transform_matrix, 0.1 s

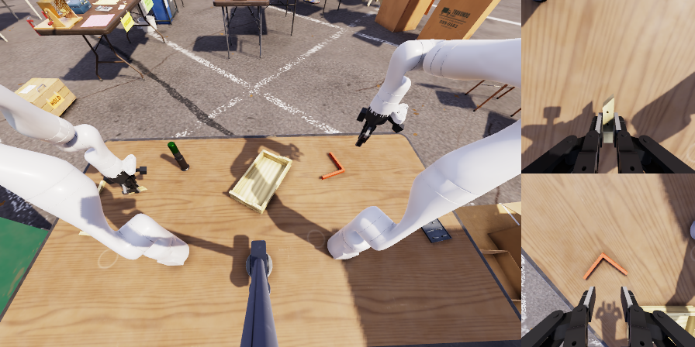R 421 -427 1021, 0 0 -100, -84 54 0, 36. L 322 538 848, -1 1 -100, -96 -29 1, 13. Camera -90 -2 1573, 54 -2 -84, -3 -100 0
right matrix: -0.538 -0.843 -0.001 0.421 -0.843 0.538 0.000 -0.427 0.001 0.001 -1.000 1.021; gripper: 0.036
left matrix: 0.286 -0.958 -0.007 0.322 -0.958 -0.286 0.005 0.538 -0.007 0.005 -1.000 0.848; gripper: 0.013

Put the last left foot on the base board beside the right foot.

right matrix: -0.539 -0.842 0.001 0.421 -0.842 0.539 0.000 -0.427 -0.001 0.000 -1.000 1.021
left matrix: 0.339 -0.941 -0.007 0.331 -0.941 -0.339 0.005 0.484 -0.007 0.005 -1.000 0.853; gripper: 0.000
